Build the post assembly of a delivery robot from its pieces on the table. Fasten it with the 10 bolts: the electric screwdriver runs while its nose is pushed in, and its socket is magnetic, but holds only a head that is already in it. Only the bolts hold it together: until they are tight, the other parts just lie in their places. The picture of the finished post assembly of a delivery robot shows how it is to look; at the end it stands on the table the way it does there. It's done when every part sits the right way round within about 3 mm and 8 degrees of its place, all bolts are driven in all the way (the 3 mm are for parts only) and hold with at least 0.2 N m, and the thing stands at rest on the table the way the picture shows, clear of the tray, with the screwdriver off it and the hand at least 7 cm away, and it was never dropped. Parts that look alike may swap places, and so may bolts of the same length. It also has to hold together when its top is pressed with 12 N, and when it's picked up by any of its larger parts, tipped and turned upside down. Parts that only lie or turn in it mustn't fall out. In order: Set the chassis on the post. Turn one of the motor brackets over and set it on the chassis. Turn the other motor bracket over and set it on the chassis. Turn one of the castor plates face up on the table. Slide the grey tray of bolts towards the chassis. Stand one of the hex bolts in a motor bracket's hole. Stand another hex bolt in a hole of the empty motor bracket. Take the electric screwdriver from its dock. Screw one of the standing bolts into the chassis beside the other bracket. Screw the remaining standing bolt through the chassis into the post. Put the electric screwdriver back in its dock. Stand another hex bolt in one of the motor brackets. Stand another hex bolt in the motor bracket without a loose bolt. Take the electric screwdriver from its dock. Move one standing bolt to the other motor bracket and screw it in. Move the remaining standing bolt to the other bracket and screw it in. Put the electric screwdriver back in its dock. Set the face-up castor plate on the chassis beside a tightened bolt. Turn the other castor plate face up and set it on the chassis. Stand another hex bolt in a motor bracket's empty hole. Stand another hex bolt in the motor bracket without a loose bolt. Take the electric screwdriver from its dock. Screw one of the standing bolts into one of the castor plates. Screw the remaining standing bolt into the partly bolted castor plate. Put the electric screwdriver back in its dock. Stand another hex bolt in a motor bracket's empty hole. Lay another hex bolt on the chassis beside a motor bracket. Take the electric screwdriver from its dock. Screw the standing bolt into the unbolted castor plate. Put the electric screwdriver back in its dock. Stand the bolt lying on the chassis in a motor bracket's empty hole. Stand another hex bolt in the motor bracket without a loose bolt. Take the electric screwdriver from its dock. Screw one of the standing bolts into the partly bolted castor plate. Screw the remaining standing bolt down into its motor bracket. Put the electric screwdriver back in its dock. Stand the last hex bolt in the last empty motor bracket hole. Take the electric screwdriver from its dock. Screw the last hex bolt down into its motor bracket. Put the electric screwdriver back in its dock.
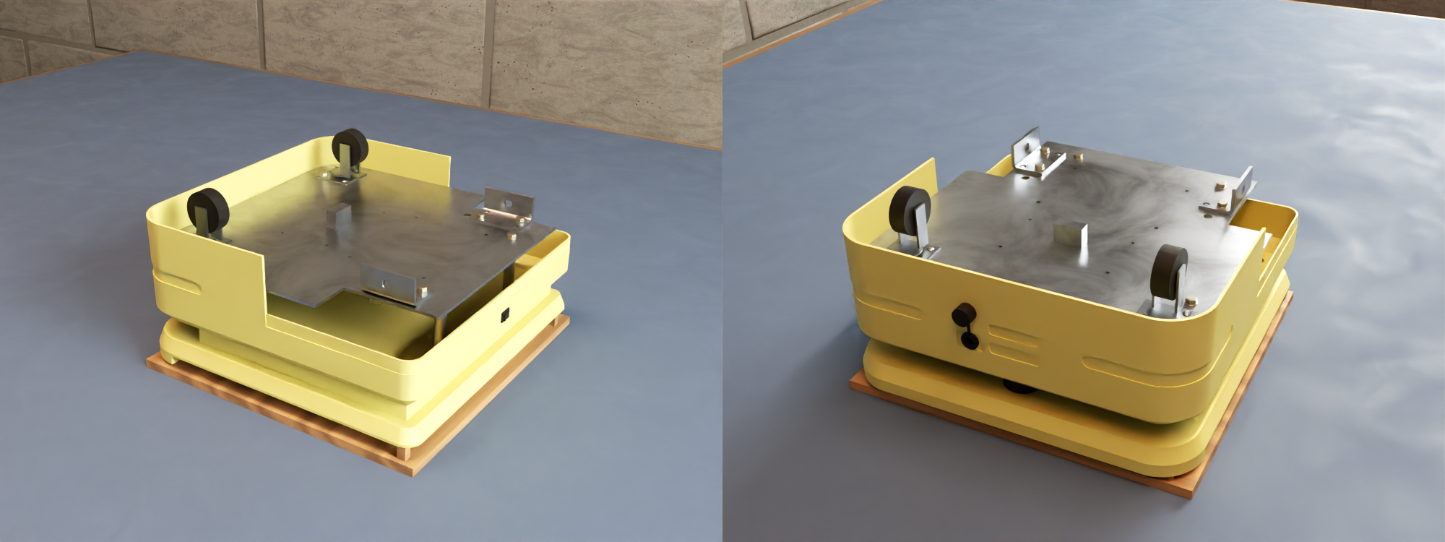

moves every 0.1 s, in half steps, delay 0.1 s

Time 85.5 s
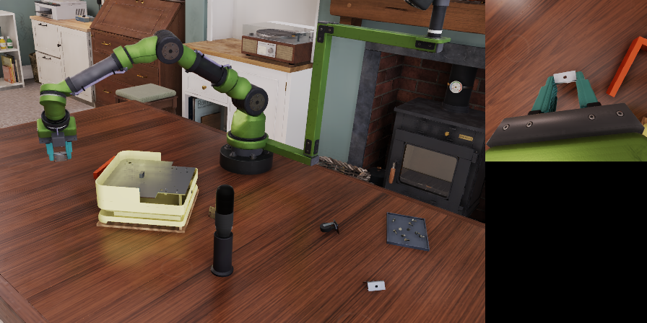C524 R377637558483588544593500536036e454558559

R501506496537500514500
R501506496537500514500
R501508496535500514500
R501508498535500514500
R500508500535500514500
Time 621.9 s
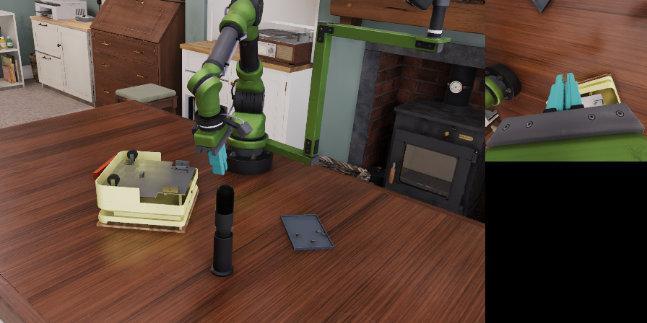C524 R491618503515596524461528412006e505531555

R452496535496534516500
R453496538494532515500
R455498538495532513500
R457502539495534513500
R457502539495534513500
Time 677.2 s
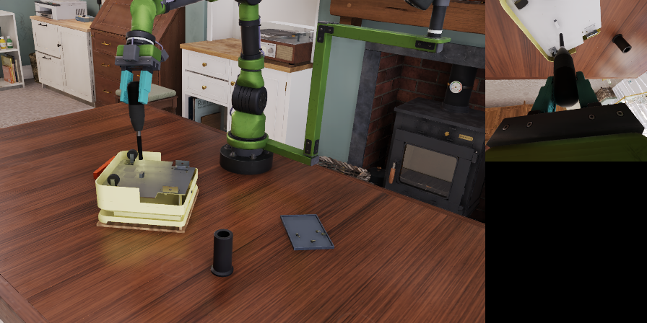C524 R441583518495587451594488468037e507521592

R548502581490534487500
R545506578489532489500
R542512570489528489500
R534518550491522490500
R519524522494514493500
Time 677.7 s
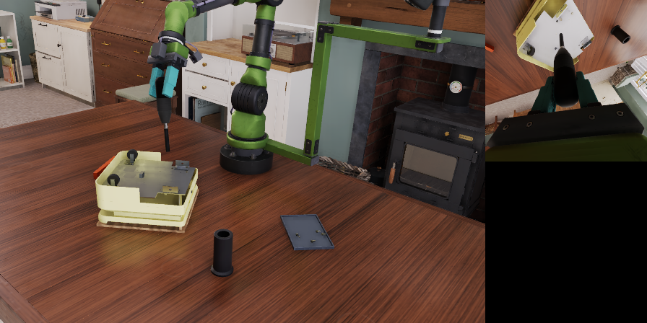C524 R454585539487582445579475444037e523526616

R507524503
hold
hold
hold
hold
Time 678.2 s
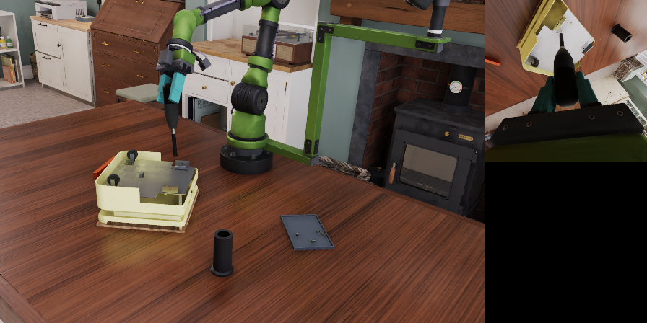C524 R456589541486581444575471440037e526527619

Re514496480
hold
hold
hold
hold
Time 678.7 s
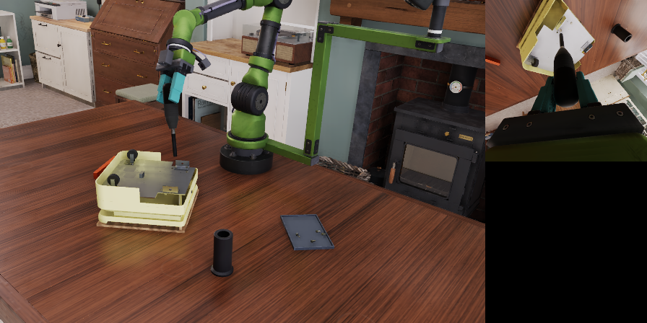C524 R456589541486581443575471440037e528526616

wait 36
R501504498
R501510496
R502512494
R501512496
R501512496
R501512496
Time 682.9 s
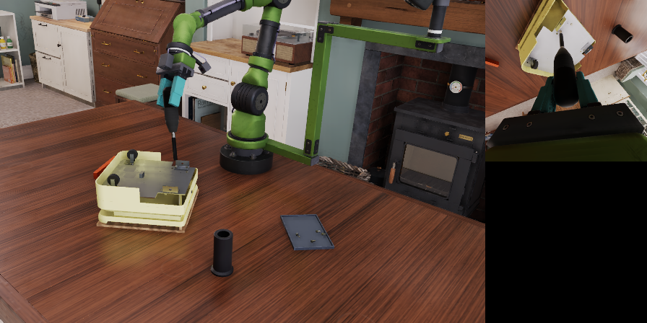C524 R457592540486581443575471440037e527526616

R501510496
R501508496
R501504498
R502502501
R502502501
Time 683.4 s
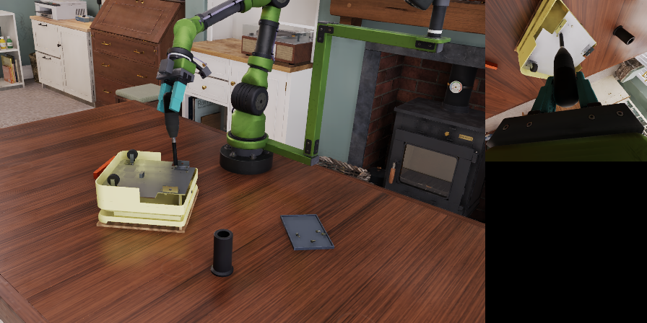C524 R457594539486581443575471440037e526526615

R500502500
R501500498497488503500
R503498497495472509500
R505498498496464511500
R503498499496464511500
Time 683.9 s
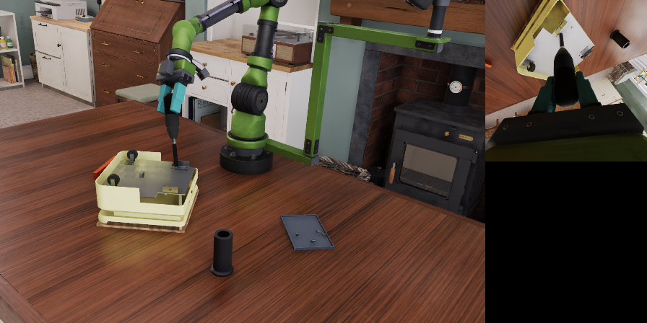C524 R457595539489580441581472448037e524526616

R503498499496464511500
R505498498495462513500
R505498498495462513500
R504498500496464511500
R504500500496464511500
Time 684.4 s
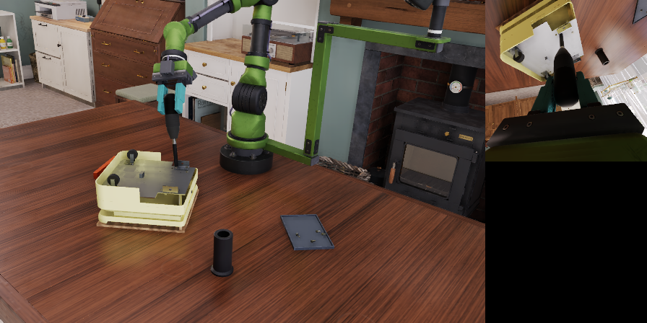C524 R458595539502577436596481480037e518525617

R504500500496464511500
R504500500496464511500
R504500500495464513500
R504500500495462513500
R504502501495462513500
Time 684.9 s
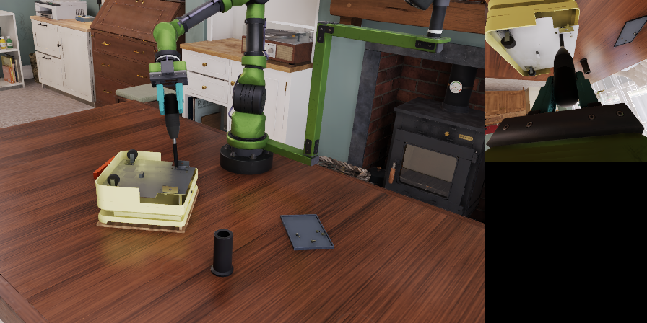C524 R459595539515575436599491513037e512524616

R504502501496464511500
R504502501496466511500
R504498501499478508500
R502496501
R499490502500498500500
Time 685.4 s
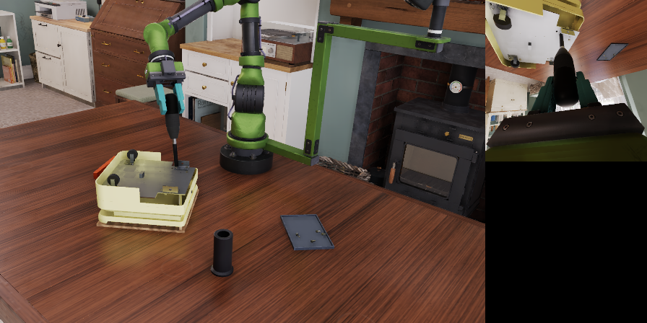C524 R460595539527575440590502543037e507524612

R499484502502500501500
R505478487513500505500
R512472468526500510500
R517472457534500513500
R515474455534500513500
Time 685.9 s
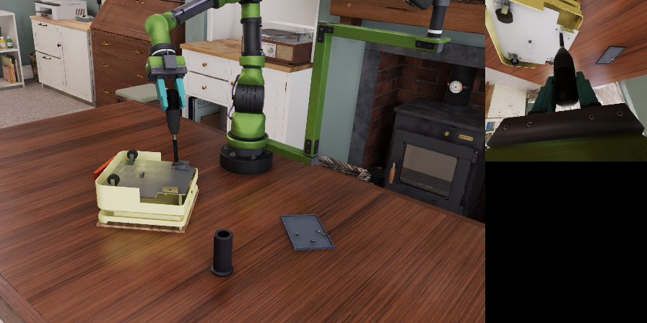C524 R462591536524582448590501543037e508523611

R512482470522500509500
hold
R501498498
hold
hold
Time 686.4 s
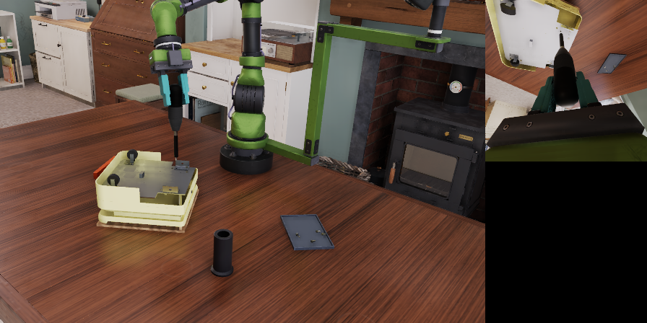C524 R464587530518591462590500543037e508522605

hold
hold
hold
hold
hold
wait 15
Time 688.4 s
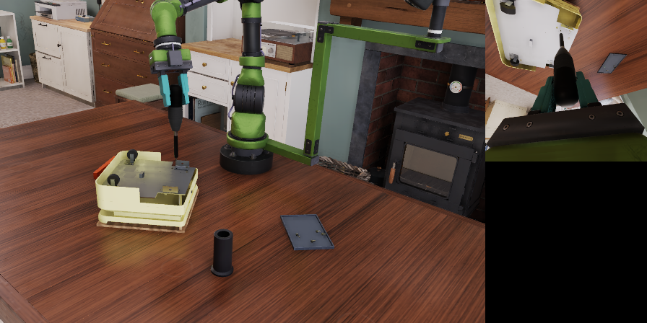C524 R464587530518591462590500543037e508522605

hold
hold
hold
hold
hold
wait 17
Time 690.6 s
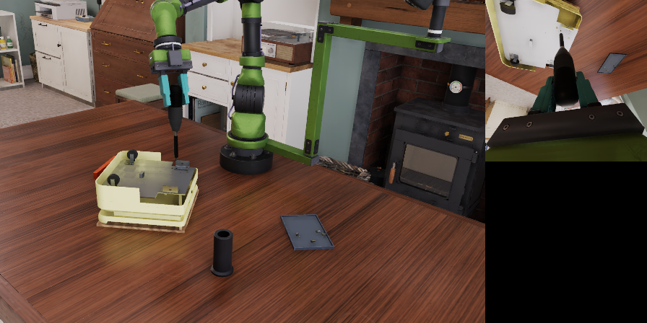C524 R464587530518591462590500543037e508522605

R488498491
R470496473502500501500
R452494453
R436494439502500501500
R424494432
R420494430501502503500
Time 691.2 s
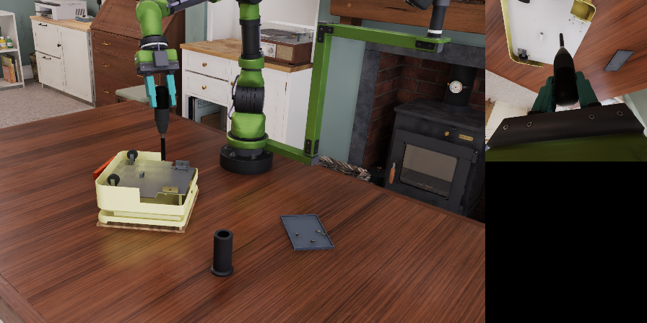C524 R455586521519591464590499544037e505521588

R420494430501502503500
R419496432501500503500
R423502438502500501500
R430510447502500501500
R452518464
